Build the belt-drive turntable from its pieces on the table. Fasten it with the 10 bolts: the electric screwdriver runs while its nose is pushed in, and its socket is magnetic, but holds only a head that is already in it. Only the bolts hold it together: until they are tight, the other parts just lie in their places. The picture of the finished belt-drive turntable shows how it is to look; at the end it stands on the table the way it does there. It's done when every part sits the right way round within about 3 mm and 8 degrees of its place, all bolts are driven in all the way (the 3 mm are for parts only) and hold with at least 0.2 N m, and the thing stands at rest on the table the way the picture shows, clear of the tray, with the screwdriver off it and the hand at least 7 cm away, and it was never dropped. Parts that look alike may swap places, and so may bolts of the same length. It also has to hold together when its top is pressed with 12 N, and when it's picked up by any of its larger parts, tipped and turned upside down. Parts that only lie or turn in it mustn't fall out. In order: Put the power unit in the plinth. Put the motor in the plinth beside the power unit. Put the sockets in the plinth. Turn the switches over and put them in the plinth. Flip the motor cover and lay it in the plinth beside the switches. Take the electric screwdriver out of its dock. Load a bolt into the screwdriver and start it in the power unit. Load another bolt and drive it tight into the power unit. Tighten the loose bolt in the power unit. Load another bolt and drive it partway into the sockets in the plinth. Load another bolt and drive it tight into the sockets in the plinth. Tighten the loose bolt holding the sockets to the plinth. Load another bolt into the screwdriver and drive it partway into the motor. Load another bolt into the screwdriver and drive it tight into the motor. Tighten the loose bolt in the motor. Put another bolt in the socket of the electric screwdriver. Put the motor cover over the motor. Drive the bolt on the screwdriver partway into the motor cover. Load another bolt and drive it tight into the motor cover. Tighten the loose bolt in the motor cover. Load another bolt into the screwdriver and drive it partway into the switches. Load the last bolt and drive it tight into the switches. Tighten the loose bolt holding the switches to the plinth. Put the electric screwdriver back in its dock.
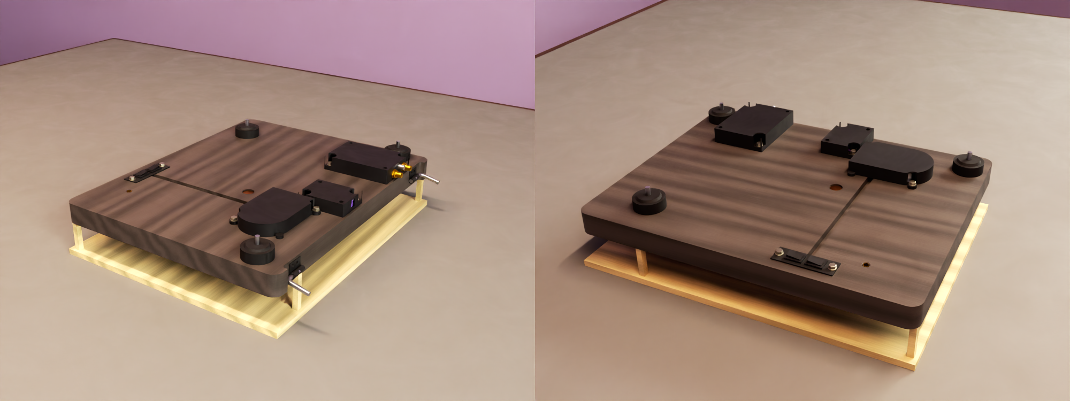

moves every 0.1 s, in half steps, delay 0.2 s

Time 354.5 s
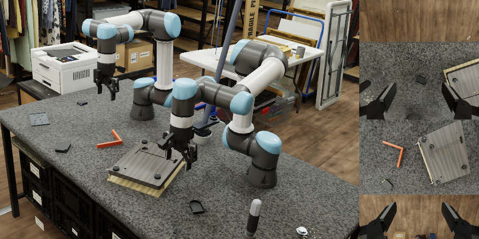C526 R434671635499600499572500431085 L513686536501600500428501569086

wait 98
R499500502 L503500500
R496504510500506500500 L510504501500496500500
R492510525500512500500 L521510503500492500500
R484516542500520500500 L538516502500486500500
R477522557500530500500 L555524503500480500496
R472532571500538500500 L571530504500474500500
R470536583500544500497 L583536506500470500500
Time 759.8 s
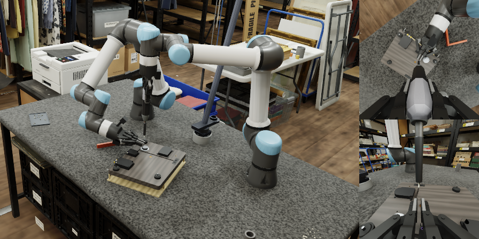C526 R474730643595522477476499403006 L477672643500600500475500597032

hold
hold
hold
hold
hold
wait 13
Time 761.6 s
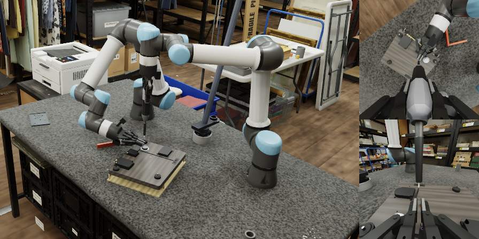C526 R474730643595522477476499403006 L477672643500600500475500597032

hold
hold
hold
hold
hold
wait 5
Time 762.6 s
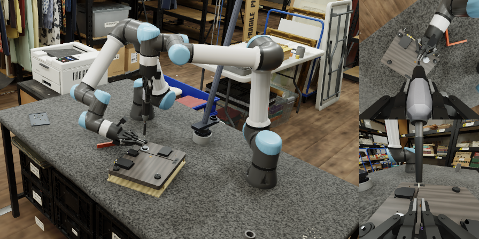C526 R474730643595522477476499403006 L477672643500600500475500597032

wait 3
R499500502
hold
R493500502
R489500504
R481500507502500501500 L500498500500496500500
R470502513503500503500 L497502500500490500500
R457504521505500507500 L496508502500482500500
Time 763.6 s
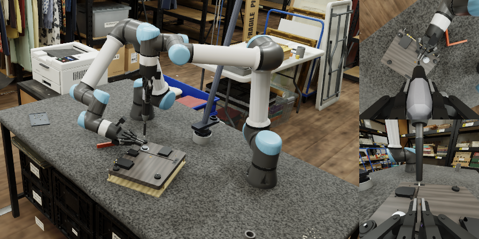C526 R473730643595522476476499403006 L477672643500600500475500597032

R448506529509502511500 L494514500500472500500
R436508537515502513500 L493518499500462500500
R425510546518504516500 L490522499500452500500
R420510552518504519500 L489524501499444502500
R413512557521504521500 L489526501500442500500
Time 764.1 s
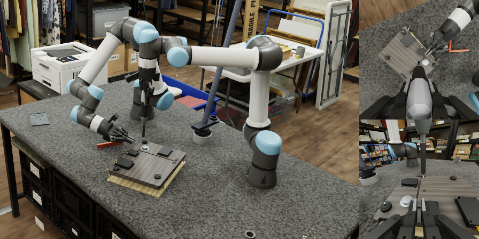C526 R460731650592531477474505403006 L476676643500600500454500589032

R411512555521504521500 L489526501500442500500
R410512557520506523500 L489528501500442500500
R414510555520506523500 L489526501499446502500
R416510554520506523500 L492522501500454500500
R414510555520508523500 L494516500500466500500
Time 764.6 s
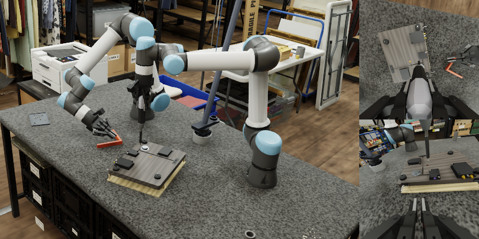C526 R436734665583551479467516407006 L472683643500600499414500552033

R413512557518510521500 L496508502500476500500
R414512558518508521500 L497502500500486500500
R414512558518508521500
R416512556517510523500 L500498500
R414510558517512523500 L499498502499500502500
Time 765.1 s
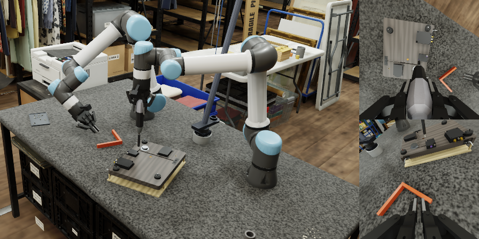C526 R412737681570569483455524414006 L471688643500600499403500524032

R413508557517512523500
R411510555517512523500
R411510555516512524500
R413508554516512524500
R411508555514512523500
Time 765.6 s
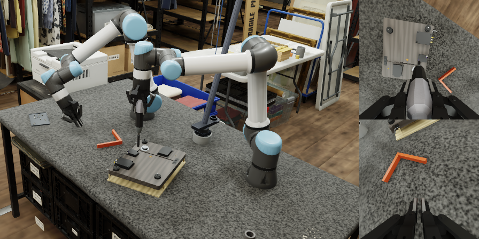C526 R388740696553584487440526425006 L470688643499600499403500524032

R413510557514512523500
R413512557513514525500
R412510558513514525500
R412510558511514523500
R410510554510514525500
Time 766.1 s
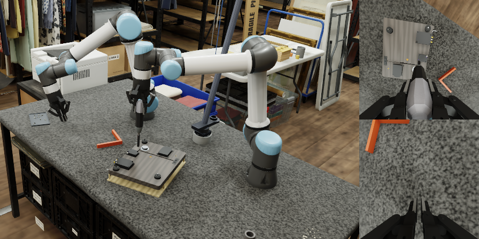C526 R364742712532594493426520436006 L470688643499600499403500524032

R410510554510514525500
R413510554510514525500
R417510552509514524500
R429508544506512521500
R445504532504508517500
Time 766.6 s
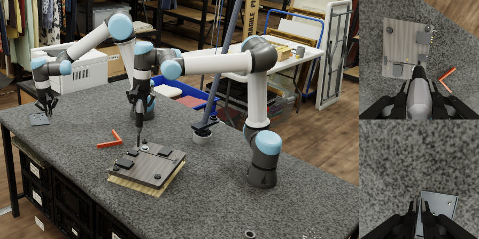C526 R340745728511599499414509449006 L470688643499600499403500524032

R463504521504506511500
R478504513503504508500
hold
hold
hold
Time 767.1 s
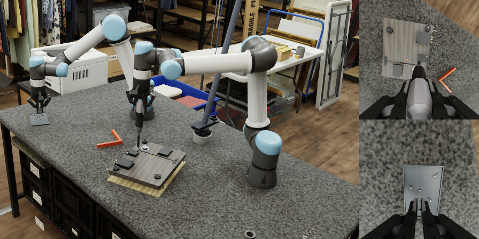C526 R327746736499600502410500456006 L470688643499600499403500524032

R500500500
hold
hold
hold
hold
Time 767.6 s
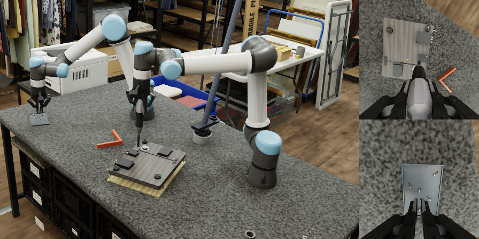C526 R326746736498600503410499456006 L470688643499600499403500524032

hold
hold
hold
hold
hold
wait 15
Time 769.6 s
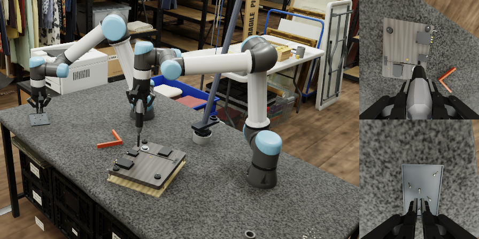C526 R326746736498600503410499456006 L470688643499600499403500524032

hold
hold
hold
hold
hold
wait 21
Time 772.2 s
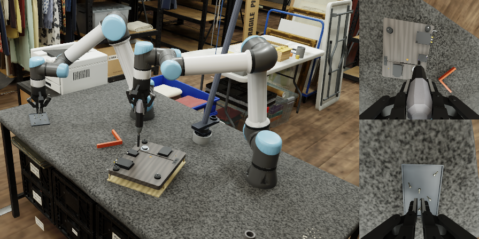C526 R326746736498600503410499456006 L470688643499600499403500524032

hold
hold
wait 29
R500506500 L501504498
R500514500500502500500 L503512500
R500524500 L503516500
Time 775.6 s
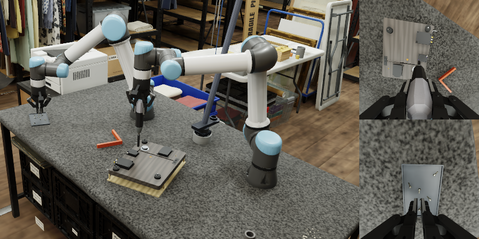C526 R326746736497600503410499456006 L470688643499600499403500524032

R500528500500502500500 L503516500
R501526498500504500500 L501512498
R501520498 L500506500
R500514500 L500504500
R499508502 L500502500
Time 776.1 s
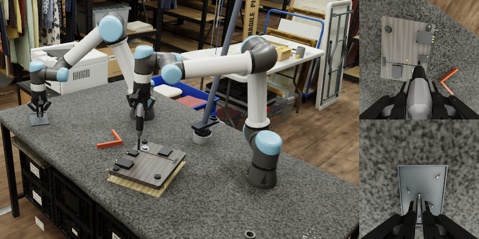C526 R326752736498600503409499459006 L471693643499600499403500524032

L500500500
R500502500 L500500500
R500504500 L500500500
L497500500
R500504500 L497500500
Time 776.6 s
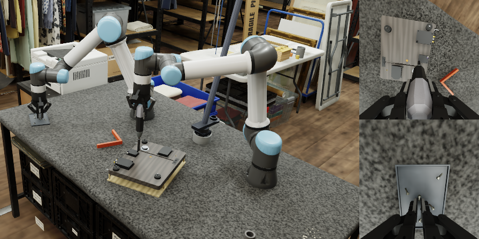C526 R326754736498600503409499459006 L471694643499600499403500524032

L500502500
R500504500500500500493
hold
hold
hold
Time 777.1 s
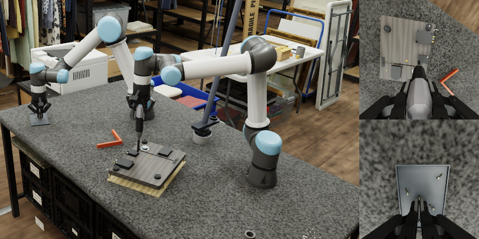C526 R326754736498600503409499459002 L471694643499600499403499524032

hold
hold
hold
hold
hold
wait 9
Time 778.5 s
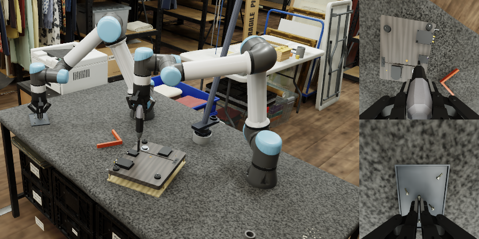C526 R326754736498600503409499459002 L471695643499600499403500524032

hold
L498496499
hold
hold
L501498498
L503498500
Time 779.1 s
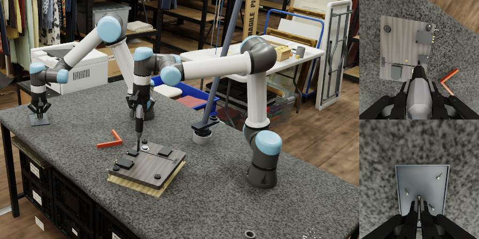C526 R326754736498600503409499459002 L471694643499600499403500524032

L502500501
hold
L499500502
hold
L499498502
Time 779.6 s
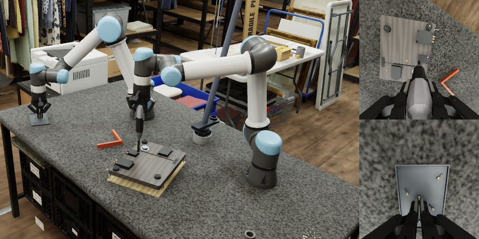C526 R326754736498600503409499459002 L471695643499600499403500524032

L499498502
L498500499
hold
L500500497
hold
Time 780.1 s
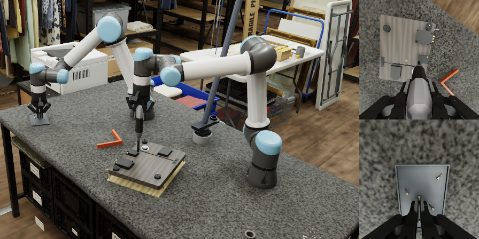C526 R326754736498600503409499459002 L471695643499600499403500524032

L502498501
L502498501
hold
hold
hold
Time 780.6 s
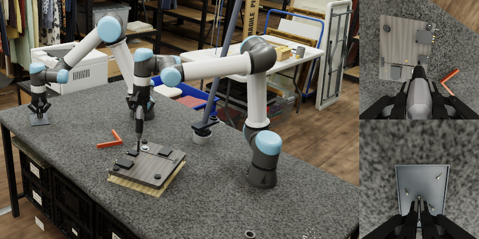C526 R326754736498600503409499459002 L471695643499600499403500524032

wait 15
L499498502
hold
L499500502
hold
L500500500
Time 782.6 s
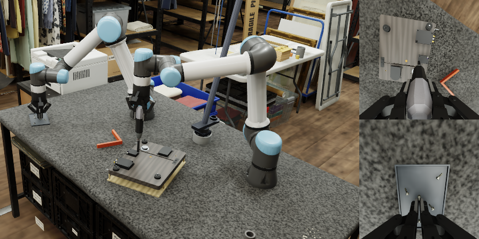C526 R326754736498600503409499459002 L471696643499600499403500524032

L501500498
hold
L503500500
L502498501
L500498503
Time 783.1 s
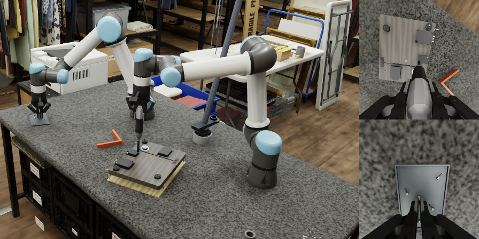C526 R326754736498600503409499459002 L471696643499600499403499524032

L499500502
L499500502
L497498500
hold
L498498499
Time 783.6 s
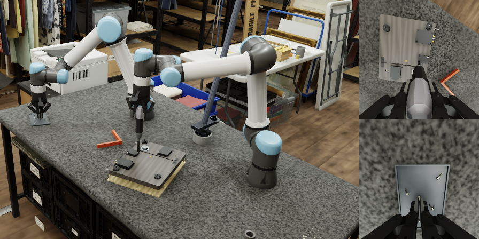C526 R326754736498600503409499459002 L471696643499600499403500524032

L500500497
hold
L501498498
hold
L500498500
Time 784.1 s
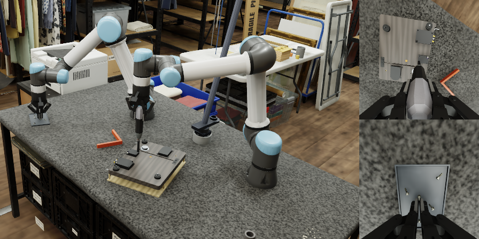C526 R326754736498600503409499459002 L470696643500600499403500524032

L499498502
hold
hold
hold
hold
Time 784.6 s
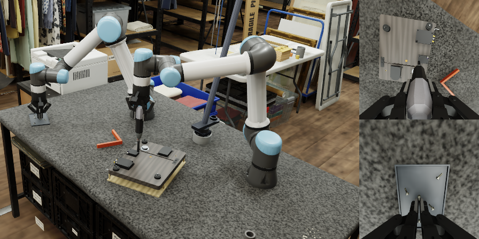C526 R326754736498600503409499459002 L471696643500600499403500524032

hold
hold
hold
hold
hold
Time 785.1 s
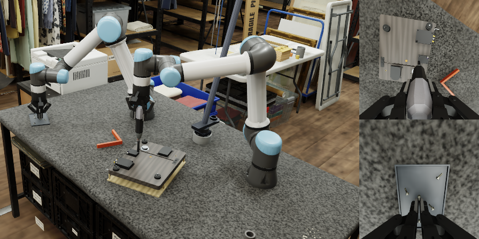C526 R326754736498600503409499459002 L471696643500600499403500524032

hold
hold
hold
hold
hold
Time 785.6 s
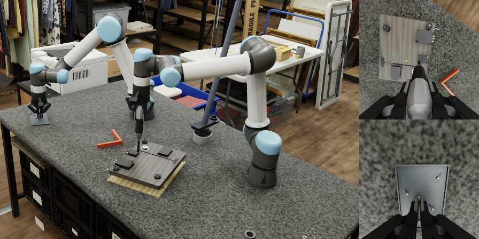C526 R326754736498600503409499459002 L471696643500600499403500524032

hold
hold
hold
hold
L500498500
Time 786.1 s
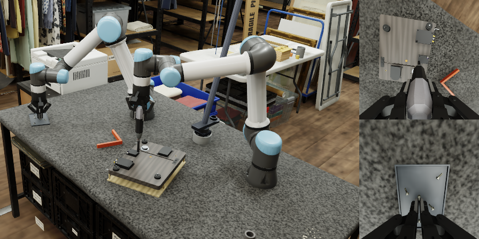C526 R326754736498600503409499459002 L471696643500600499403500524032

hold
hold
hold
hold
hold
